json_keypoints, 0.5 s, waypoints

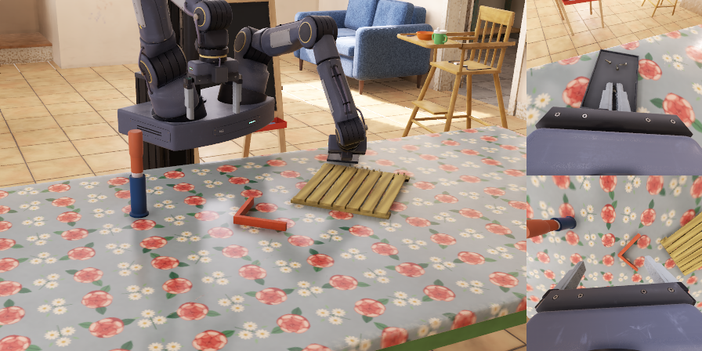R 433 -372 1022, 0 0 -100, 34 94 0, 110. L 446 194 778, -49 66 -57, 81 59 0, 6. Base. Camera 1514 -1470 1446, -60 72 -36, 76 65 2
{"right": {"points": [432.7, -372.3, 1142.3, 410.9, -433.1, 1022.1, 455.0, -311.0, 1022.4]}, "left": {"points": [504.9, 114.3, 846.0, 456.7, 201.6, 778.0, 435.8, 186.2, 778.0]}, "base": [0.0, 0.0, 0.000]}

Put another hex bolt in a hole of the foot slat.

{"right": {"points": [432.7, -372.1, 1142.3, 410.9, -433.0, 1022.2, 455.1, -310.7, 1022.5]}, "left": {"points": [504.0, 113.7, 862.5, 453.3, 198.7, 794.0, 437.1, 186.6, 793.9]}, "base": [0.1, 0.1, 0.000]}
